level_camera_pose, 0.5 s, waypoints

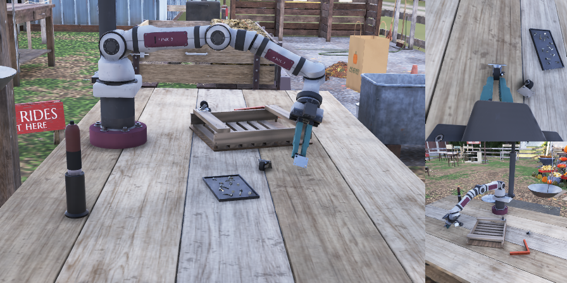R 233 434 1373, -21 77 -60, -97 -26 1, 10. Camera 475, 1 28 96, 100 -2 0
R558608593479577440403474501010

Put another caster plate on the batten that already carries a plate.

R538602591454566441439428467006
